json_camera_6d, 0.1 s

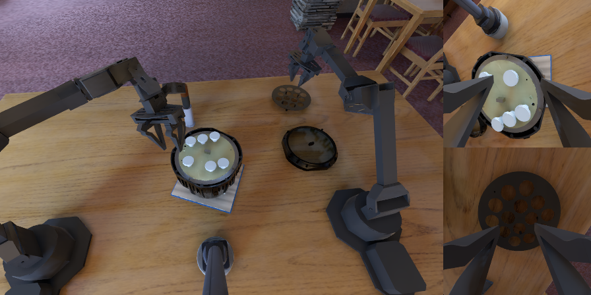R 322 -283 878, -1 56 83, -46 -74 49, 43. L -130 -4 532, 29 80 53, -83 -7 55, 58. Head -6 54. Camera 659, 0 -59 -81
{"right": {"position": [0.322, -0.283, 0.878], "rotation": [-0.885, 0.381, -0.266, -0.465, -0.736, 0.492], "gripper": 0.043}, "left": {"position": [-0.130, -0.004, 0.532], "rotation": [-0.476, 0.600, -0.643, -0.831, -0.068, 0.552], "gripper": 0.058}, "head": [-0.104, 0.942]}

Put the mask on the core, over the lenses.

{"right": {"position": [0.324, -0.269, 0.911], "rotation": [-0.931, 0.294, -0.215, -0.365, -0.756, 0.543], "gripper": 0.043}, "left": {"position": [-0.138, -0.018, 0.524], "rotation": [-0.313, 0.568, -0.761, -0.855, 0.181, 0.487], "gripper": 0.058}, "head": [-0.104, 0.942]}
